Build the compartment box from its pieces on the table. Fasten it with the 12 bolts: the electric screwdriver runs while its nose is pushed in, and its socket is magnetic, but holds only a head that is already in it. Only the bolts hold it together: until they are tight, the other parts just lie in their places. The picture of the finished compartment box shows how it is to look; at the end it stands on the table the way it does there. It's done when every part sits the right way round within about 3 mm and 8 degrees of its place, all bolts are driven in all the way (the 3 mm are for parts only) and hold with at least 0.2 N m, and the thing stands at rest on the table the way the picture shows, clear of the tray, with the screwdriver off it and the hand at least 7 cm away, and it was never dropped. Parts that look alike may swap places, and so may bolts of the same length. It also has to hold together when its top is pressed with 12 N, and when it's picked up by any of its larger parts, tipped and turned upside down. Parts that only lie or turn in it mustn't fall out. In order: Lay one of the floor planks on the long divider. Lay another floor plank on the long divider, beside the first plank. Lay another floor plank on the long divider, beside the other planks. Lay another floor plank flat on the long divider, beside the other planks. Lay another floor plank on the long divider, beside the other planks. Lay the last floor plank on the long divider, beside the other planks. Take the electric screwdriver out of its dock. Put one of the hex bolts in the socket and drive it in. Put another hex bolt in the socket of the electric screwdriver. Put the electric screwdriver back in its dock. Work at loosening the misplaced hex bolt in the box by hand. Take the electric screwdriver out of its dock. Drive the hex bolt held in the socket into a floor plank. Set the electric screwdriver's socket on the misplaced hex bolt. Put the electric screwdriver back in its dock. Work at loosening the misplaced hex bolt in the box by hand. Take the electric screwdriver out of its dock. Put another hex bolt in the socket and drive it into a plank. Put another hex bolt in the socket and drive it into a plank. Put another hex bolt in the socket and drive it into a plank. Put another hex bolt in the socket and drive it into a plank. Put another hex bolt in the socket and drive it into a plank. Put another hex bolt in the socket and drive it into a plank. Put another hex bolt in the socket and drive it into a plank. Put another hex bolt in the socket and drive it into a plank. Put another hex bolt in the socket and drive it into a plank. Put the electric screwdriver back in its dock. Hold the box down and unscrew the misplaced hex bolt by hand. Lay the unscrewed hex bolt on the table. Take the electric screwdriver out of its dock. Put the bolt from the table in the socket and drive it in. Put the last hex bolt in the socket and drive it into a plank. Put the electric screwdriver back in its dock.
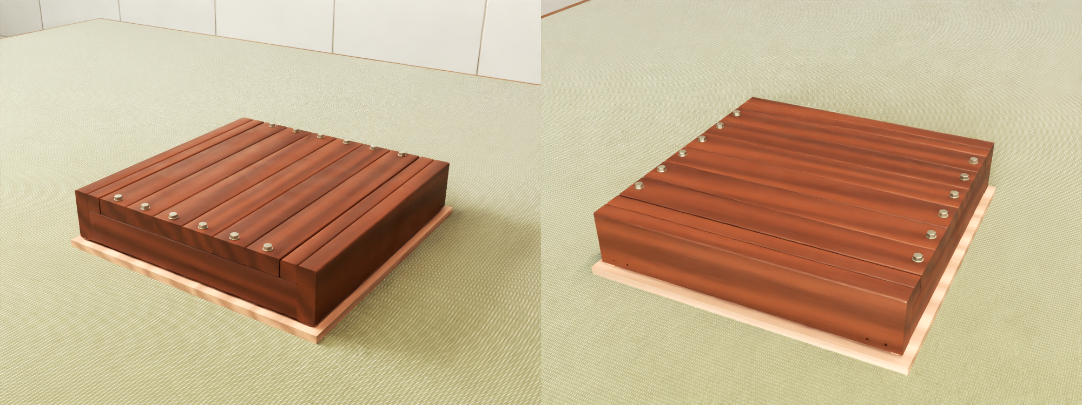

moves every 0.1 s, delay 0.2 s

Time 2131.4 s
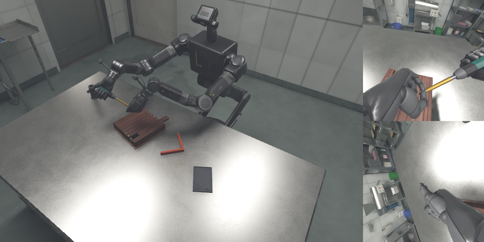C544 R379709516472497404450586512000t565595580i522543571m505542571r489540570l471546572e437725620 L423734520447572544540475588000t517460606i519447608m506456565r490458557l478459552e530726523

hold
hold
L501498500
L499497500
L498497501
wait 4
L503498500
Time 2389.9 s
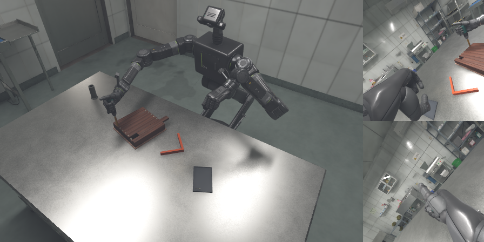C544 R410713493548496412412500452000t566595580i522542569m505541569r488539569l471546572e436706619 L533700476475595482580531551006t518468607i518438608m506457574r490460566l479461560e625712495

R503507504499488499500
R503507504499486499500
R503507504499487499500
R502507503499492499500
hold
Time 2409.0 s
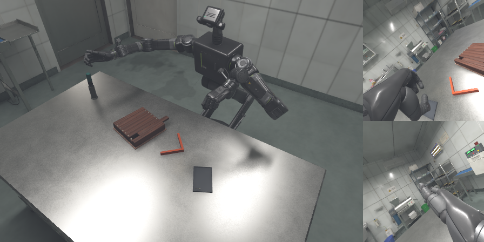C544 R372688560486521403407465506000t564596580i524581605m505584611r487578606l468568591e436708672 L532700477475595482580531551006t518468607i518438608m506457574r490460566l479461560e625712495

R542505476511488511500
R541505475510487511500
R540505476510487511500e496486492
R540506476511488511500
R541505476511488511500
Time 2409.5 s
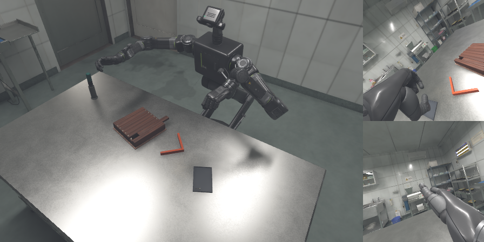C544 R394692548502538407418448477000t564596580i524581605m505584611r487578606l468568591e435704671 L533700477475595482580531551006t518468607i518438608m506457574r490460566l479461560e625712495

R542505476511488511500
R542503475511488511500
R542503475511488511500e494479480
R542503475510487511500 Le500499499
R544504475511487511500
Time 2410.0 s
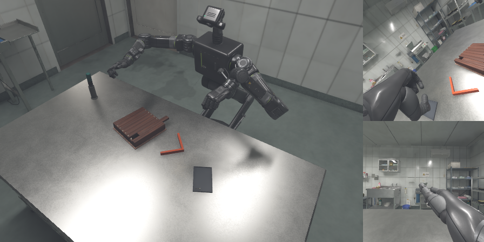C544 R413695537510554417435441453000t564596580i524581605m505584611r487578606l468568591e433696664 L533700476475595482580531551006t518468607i518438608m506457574r490460566l479461560e625711495

R543503475511488511500
R542504476511488511500
R542504476510488511500
R543505477510488511500
R544505476511488511500e505476463
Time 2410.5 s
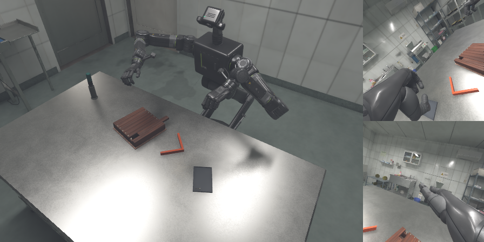C544 R437698523515573434463442428000t564596580i524581605m505584611r487578606l468568591e431685650 L533700476475595482580531551006t518468607i518438608m506457574r490460566l479461560e625711495

R543505475511488511500
R543505475511488511500
R544505475510488511500e515478456
R539505477509489510500 Le500499501
R534504480508491508500
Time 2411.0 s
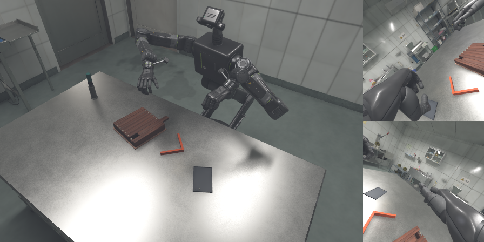C544 R460702510511587452491453412000t564596580i524581605m505584611r487578606l468568591e434674630 L533700476475595482580531551006t518468607i518438608m506457574r490460566l479461560e625711495

R525507486507493506500e513492472
R517499491504495504500 Le499499499
R509499497502497503500
R504501500
hold
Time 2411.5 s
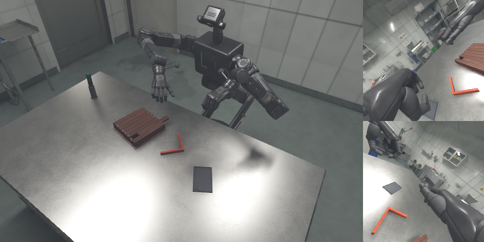C544 R475705501505594466511465407000t564596580i524581605m505584611r487578606l468568591e442667614 L533699476474595482580531551006t518468607i518438608m506457574r490460566l479461560e625711496

hold
hold
B501498498
B503489489
B507474476
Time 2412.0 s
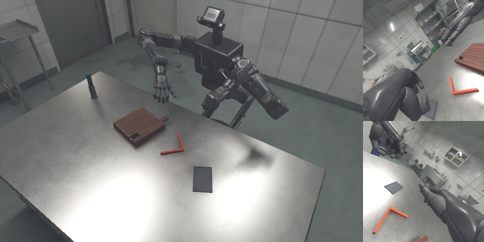C544 R476705501504594466512466407000t564596580i524581605m505584611r487578606l468568591e442668612 L533700476475595482580531551006t518468607i518438608m506457574r490460566l479461560e625711495

B511459463
B513451456
R495499504499500499500 B513452456
B511460463
B507475477
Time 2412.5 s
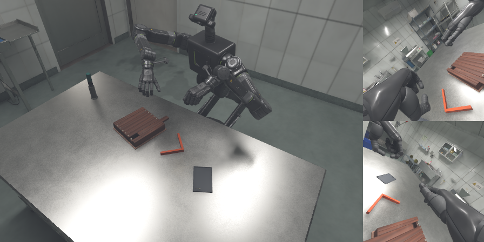C544 R451705518501594466502466406000t564596580i524581605m505584611r487578606l468568591e428668633 L505700488473595485585531543006t518468607i518438608m506457574r490460566l479461560e598711497

hold
hold
hold
hold
hold
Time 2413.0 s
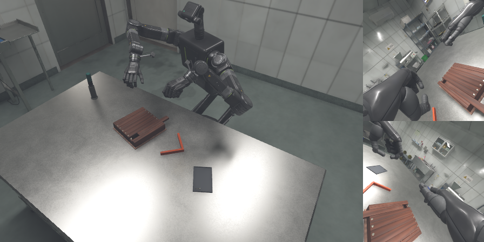C544 R434705532498594466496466406000t564596580i524581605m505584611r486578606l468568591e419668648 L485699498472595487588531537006t518468607i518438608m506457574r490460566l479461560e580711501

hold
hold
hold
hold
hold
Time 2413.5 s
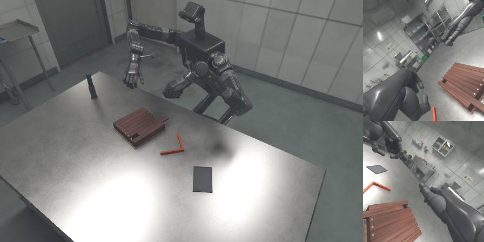C544 R433705532498594466495466406000t564596580i524581605m505584611r486578606l468568591e419668648 L485700498472595487588531537006t518468607i518438608m506457574r490460566l479461560e580711501

hold
Ri500498500
Rt500496504i499486495m500491497r500497499
Rt494486513i498469480m500471485r501483493l501494498
Rt483477519i498467466m500460470r502466476l504479491
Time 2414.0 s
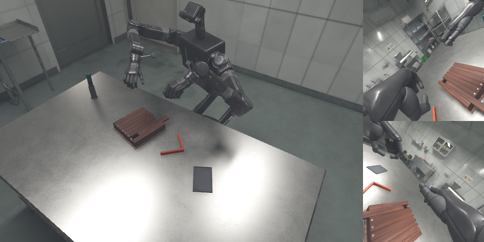C544 R434705532498594466496466406000t564596580i524581605m505584611r486578606l468568591e419668648 L485700498472595487588531537006t518468607i518438608m506457574r490460566l479461560e580711501

Rt475477516i498479468m500470461r503466460l508471476
Rt480484508i499492481m500486470r502480463l506477470
Rt488493503l506491477
Rt496497500i500499497m500499494l504499488
Rt498498500i500500498r500500498l501501495
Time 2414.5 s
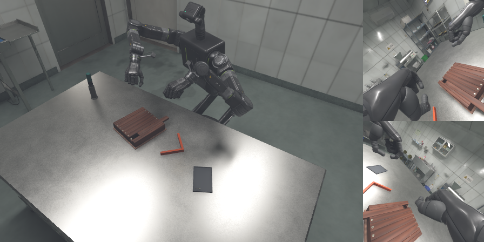C544 R434705532498594466496466406000t540570601i521543567m505541570r489539567l474538568e419668648 L485700498472595487588531537006t518468607i518438608m506457574r490460566l479461560e580711501

Rr500500499l501500497
Lt500503504i499496506
Rt499499501 Lt500514513i497483515
Lt499529517i496467516
Rt499500500 Lt499537511i499467508
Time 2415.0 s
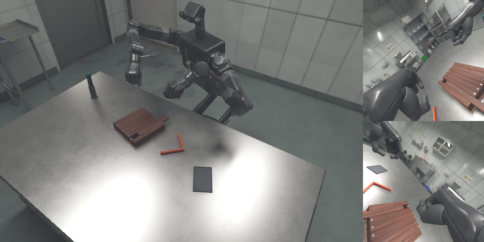C544 R434705532498594466496466406000t535566601i521542564m505540564r490538559l478538555e419668648 L485700498472595487588531537006t518468607i518438608m506457574r490460566l479461560e580711501

Li501476500
Lt498514499
Lt498506499
hold
hold
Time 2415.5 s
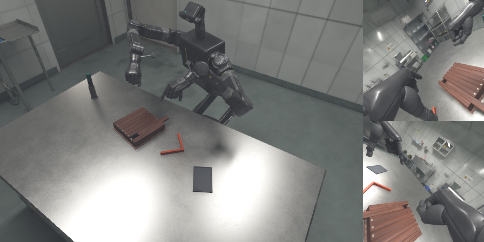C544 R434705532498594466496466406000t535565602i521542564m505540564r490538559l478537555e419668648 L485700498472595487588531537070t516511624i515396624m506456574r490460566l479461560e580711501

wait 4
R500502502 L497500501t500491502i500504501
R500513502 L487505498501498498500t500486501i500509501
R499525502 L475512495502496497500t500485501i500512501
R498535502 L465517493503494495500t500489500
R497540502e495520499 L460520492503493495500t500488500i500503498
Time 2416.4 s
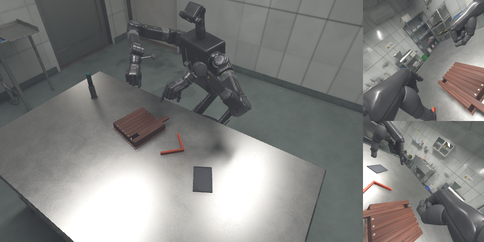C544 R434708532498594466496466406000t535565602i521542564m505540564r490538559l478537555e419669648 L482701497474596488587529539056t515501624i515406627m506456574r490460566l479461560e577712500

R499544503 L457521492503492494500t500488500i500506499
R501546503 L455523492504492494500t500489500i500510500
R502545502 L454523490503492494500t500490500i500511500
R502541501e498528496 L454523489503492495500t500491500i500511500
R501535501 L455522489503492495500t500492500i500512500
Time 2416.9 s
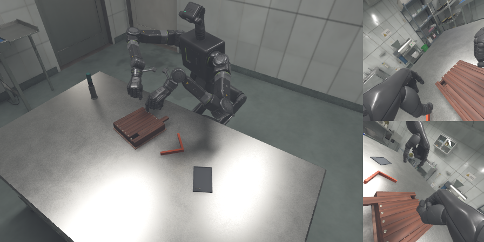C544 R433731532498594466496466406000t535565602i521542564m505540564r490538559l478537555e416681647 L461713492485599492584517551032t515484624i515418626m506456574r490460566l479461560e554716500

R501530502 L457522490503492495500t500502500i500503500
R500526502 L457523490503492494500t500496499i500507499m500500498r500500498l500500498
R499521502 L459523490503493495500t501492498i501508498m500500497r500500497l500500497
R499515501 L466522492502494497500m500500497r500500497l501500497
R501512501 L476523494501495498500i500505499m500500497r500500497l501499497
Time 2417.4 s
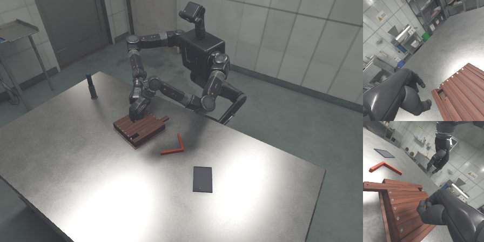C544 R433748532498594466496466406000t535565602i521542564m505540564r490538559l478537555e416694646 L438726486497600498577504563017t515476624i516431625m506456573r490460565l479461559e531716506

R502508500 L486522497501497499500t500498500m500500497r500500497
R501504500 L494522499t500498500m500500497r500500497l500500498
L499523500t500498500i500502500m500500497r500500497l500500498
L500523500t500498500i500502500m500500497r500499497l500500498
R501499501 L501520500t499505502i499496502m500500503r500500503l500501502
